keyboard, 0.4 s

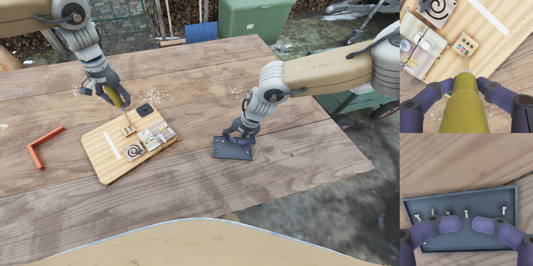R 138 566 323, -12 99 3, 95 12 -28, 12, tips 0 -14 130, 0 14 131. L -280 431 402, 0 100 1, -98 -1 18, 21, tips 0 18 145, 0 -20 146. Base. Head 0 57. Camera 584, 0 84 54, 100 0 0

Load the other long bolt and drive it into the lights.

R> x1 L> x15
